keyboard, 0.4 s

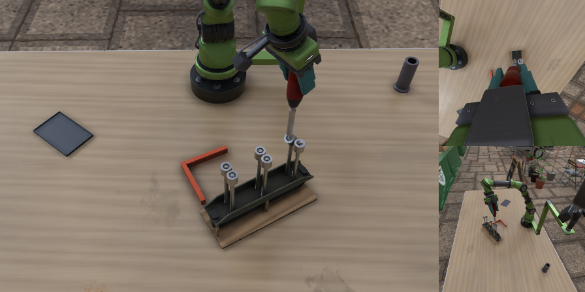R 140 585 638, 28 94 20, 57 0 -82, 38. Camera 956, -1 78 63, 100 2 0

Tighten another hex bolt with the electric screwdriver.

> r2 x9
